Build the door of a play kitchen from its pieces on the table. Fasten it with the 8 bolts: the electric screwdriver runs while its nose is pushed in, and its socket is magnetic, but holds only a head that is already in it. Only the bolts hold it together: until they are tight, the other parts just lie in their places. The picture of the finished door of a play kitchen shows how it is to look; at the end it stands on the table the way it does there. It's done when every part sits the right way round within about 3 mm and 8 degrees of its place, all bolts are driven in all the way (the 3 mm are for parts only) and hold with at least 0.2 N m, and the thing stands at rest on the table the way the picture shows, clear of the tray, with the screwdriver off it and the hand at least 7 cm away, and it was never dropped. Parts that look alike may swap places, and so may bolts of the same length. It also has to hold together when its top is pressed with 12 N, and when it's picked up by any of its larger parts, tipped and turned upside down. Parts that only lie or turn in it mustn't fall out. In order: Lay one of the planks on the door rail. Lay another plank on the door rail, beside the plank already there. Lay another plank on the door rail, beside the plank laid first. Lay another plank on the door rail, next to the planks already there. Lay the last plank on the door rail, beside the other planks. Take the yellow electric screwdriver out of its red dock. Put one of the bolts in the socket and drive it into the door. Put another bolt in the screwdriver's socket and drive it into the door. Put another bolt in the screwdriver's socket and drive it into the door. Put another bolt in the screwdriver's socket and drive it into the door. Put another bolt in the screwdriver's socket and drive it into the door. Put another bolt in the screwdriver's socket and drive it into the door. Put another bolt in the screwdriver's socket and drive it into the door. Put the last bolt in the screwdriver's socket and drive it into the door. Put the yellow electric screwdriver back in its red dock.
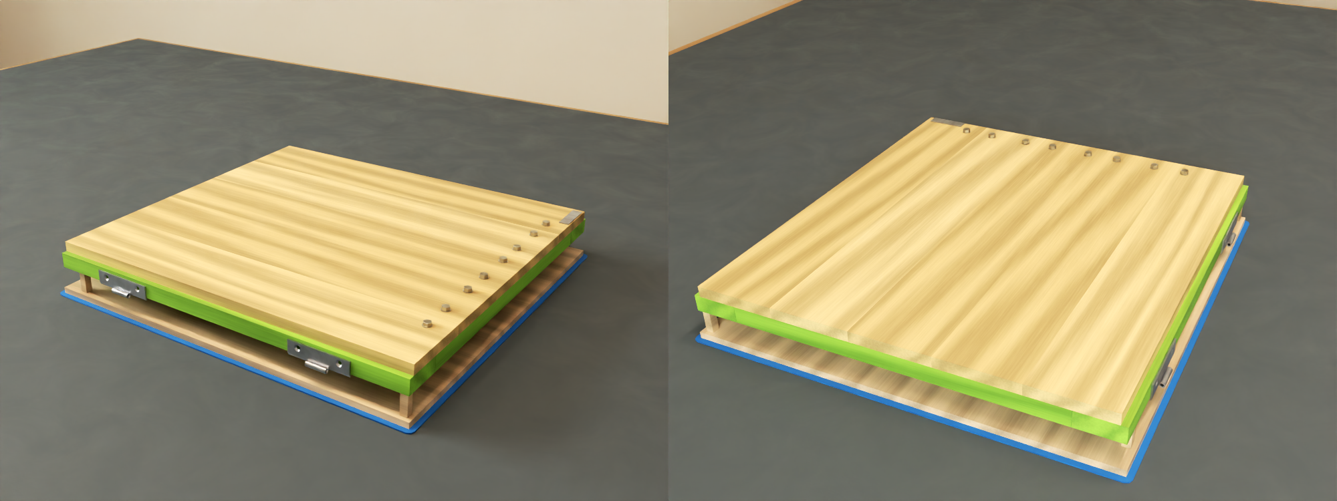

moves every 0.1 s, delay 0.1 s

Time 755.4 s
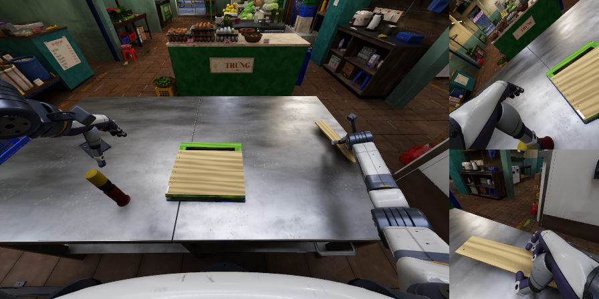C548 R649641390489580559599501516032t515514611i516578610m507545563r490543556l478541551e610605275 L416582324500600500499500400096t515512623i521394624m504394625r487393622l472396602e358553243 E500548

hold
Rr500501499
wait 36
R499497500500499500500
R493486499500498500500
R484477498500496500500
R468479497500492500500
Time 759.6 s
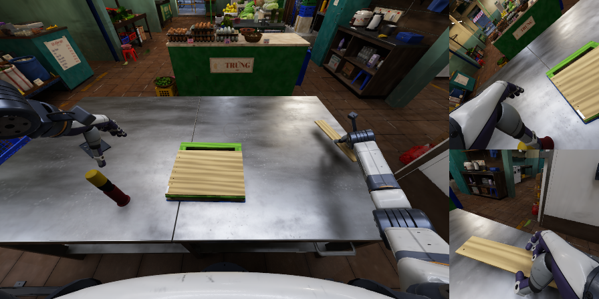C548 R646636389488580559598501519032t515514611i516578610m507545563r490543556l478541551e611604274 L416582324500600500499500400096t515512623i521394624m504394625r487393622l472396602e358553243 E500548

R454486497500489501500
R448492497500487501500e503506488
R448493498500487501500
R450493497500487501500
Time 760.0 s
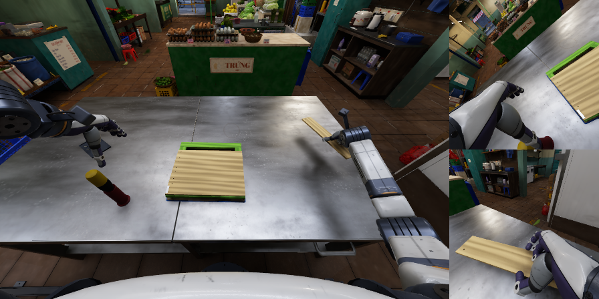C548 R626631388478580556594501535032t515514611i516578610m507545563r490543556l478541551e612607269 L416582324500600500499500400096t515512623i521394624m504394625r487393622l472396602e358553243 E500548

R448492497499486501500
R449491497499486501500
R449492498500487501500e497502501
R449493498500487502500
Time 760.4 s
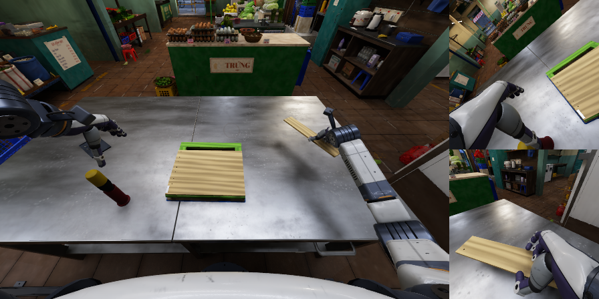C548 R604628386467580550585503552032t515514611i516578610m507545563r490543556l478541551e610609268 L417582324500600500499500400096t515512623i521394624m504394625r487393622l472396602e358553243 E500548

R448492498500487501500
R447491498499487501500
R447491498499486501500i502488496
R447492498500486501500e492501510
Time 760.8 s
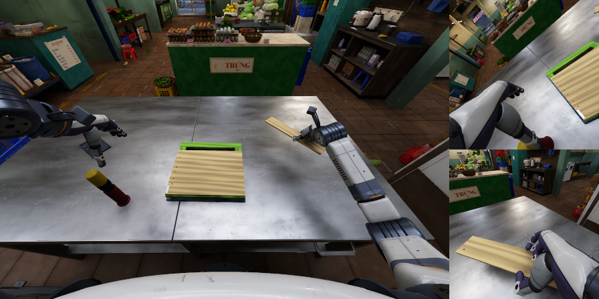C548 R581625385457580542574504568032t515514611i516578610m507545563r490543556l478541551e607611271 L417582324500600500499500400096t515512623i521394624m504394625r487393622l472396602e358553243 E500548

R448494497500487501500
R448495498499487501500
R449496499499487501500
R448498498499487501500
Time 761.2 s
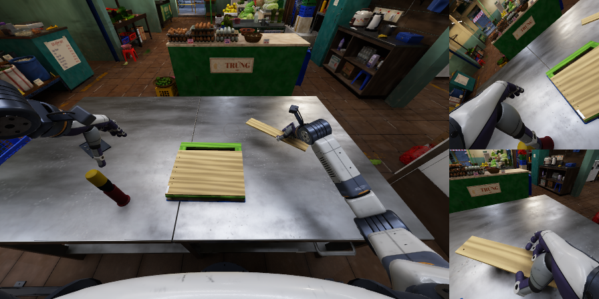C548 R559623384449580532560506580032t515514611i516578610m507545563r490543556l478541551e602612276 L416582324500600500499500400096t515512623i521394624m504394625r487393622l472396602e358553243 E500548

R447500497499487501500
R447500497499487501500e483501514
R447500497500487501500
R447500497500487501500
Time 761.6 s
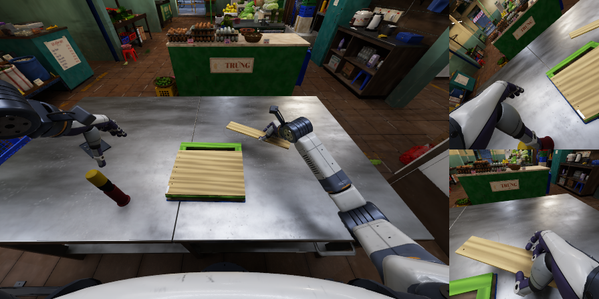C548 R537623382443580521544507590032t515514611i516578610m507545563r490543556l478541551e594613282 L417582324500600500499500400096t515512623i521394624m504394625r487393622l472396602e358553243 E500548

R446500497499487500500
R446500498499487500500
R446501498499487501500
R447501498499487501500
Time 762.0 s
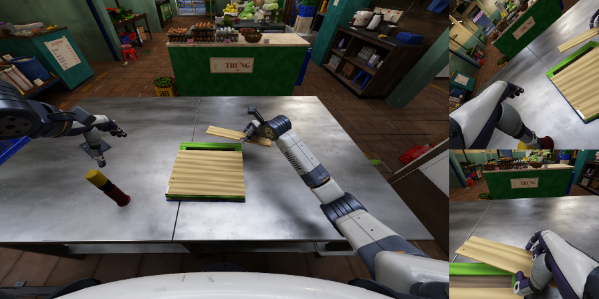C548 R514623380440580509526508596032t515514611i516577610m507545563r490543556l478541551e583613289 L417582324500600500499500400096t515512623i521394624m504394625r487393622l472396602e358553243 E500548

R447500498500487501500e474495517
R448501497500487500500
R454505497499488500500
R464513497499491501500
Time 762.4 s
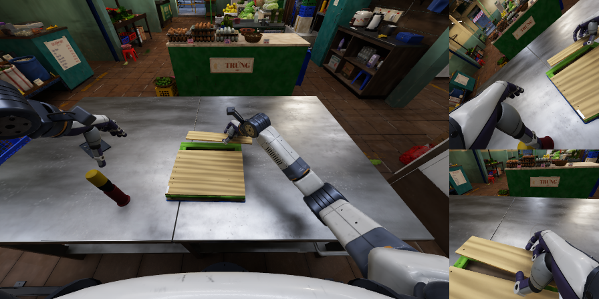C548 R492624379439579497507510599032t515514611i516577610m507545563r490543556l478541551e572611296 L417582324499600500499500400096t515512623i521394624m504394625r487393622l472396602e358553243 E500548

R477520499500495501500
R489523499
R497520500500499500500
R500513500
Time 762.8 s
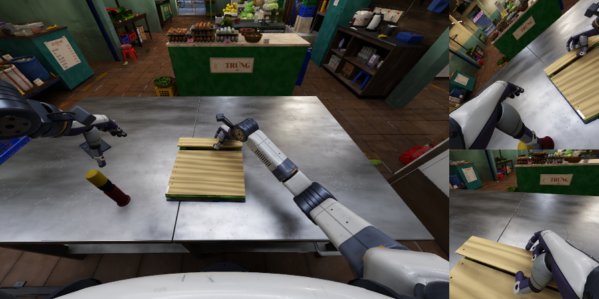C548 R486633378439579493502510599032t515514611i516577610m507545563r490543556l478541551e567613295 L417582324500600500499500400096t515512623i521394624m504394625r487393622l472396602e358553243 E500548

hold
hold
hold
hold
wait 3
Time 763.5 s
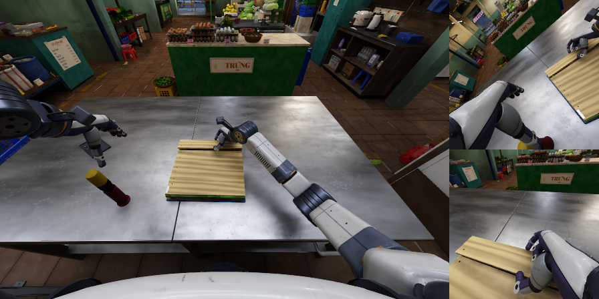C548 R486634378439579493502510599032t515514611i516577610m507545563r490543556l478541551e567613294 L416582324500600500499500400096t515512623i521394624m504394625r487393622l472396602e358553243 E500548

hold
hold
hold
hold
hold
hold
Rt502512498
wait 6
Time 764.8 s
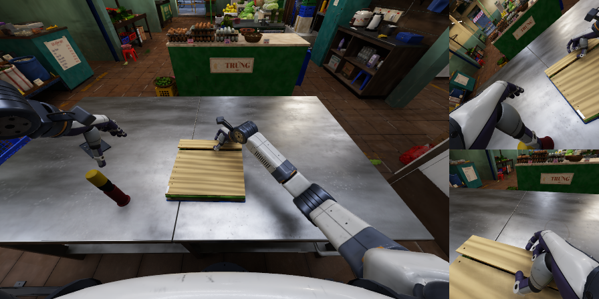C548 R486634378439579493502510599032t516514611i516577610m507545563r490543556l478541551e567613294 L417582324500600500499500400096t515512623i521394624m504394625r487393622l472396602e358553243 E500548

Rt500513498
hold
hold
Ri501489496
hold
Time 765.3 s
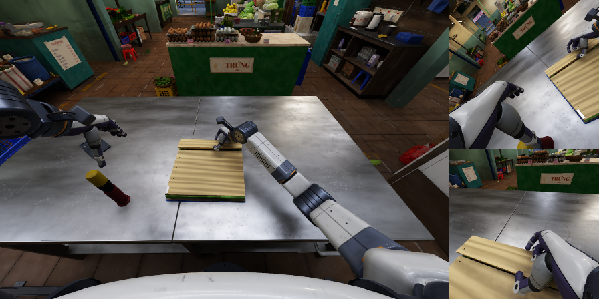C548 R486634378439579493502510599032t515514612i516577610m507545563r490543556l478541551e567613294 L417582324500600500499500400096t515512623i521394624m504394625r487393622l472396602e358553243 E500548

hold
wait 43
R499501500500501499500
R498503501500501498500
R498504501500500496500
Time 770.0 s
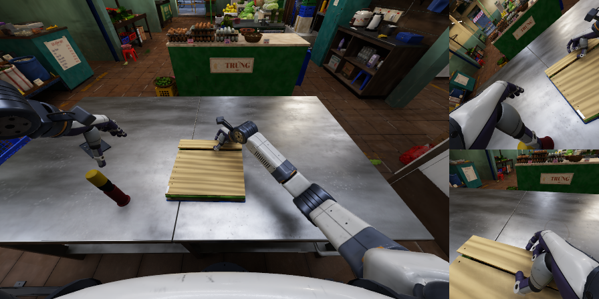C548 R486634378440580494503510599032t515514612i516577610m507545563r490543556l478541551e566613295 L416582324500600500499500400096t515512623i521394624m504394625r487393622l472396602e358553243 E500548

R499503501500500494500
R499502500500500495500
R499502500500500497500
R500503500t500513498
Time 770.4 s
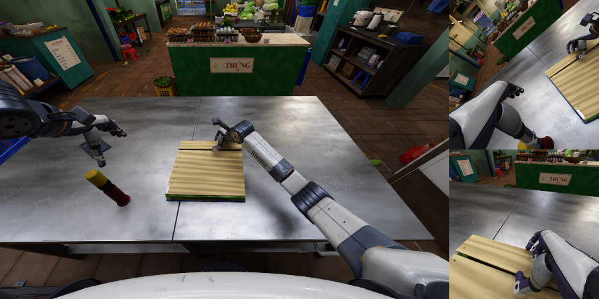C548 R485636379445583494503510599032t515514612i516577610m507545563r490543556l478541551e565612296 L417582324500600500499500400096t515512623i521394624m504394625r487393622l472396602e358553243 E500548

R500503500
R500504500
R500504500
R500503500
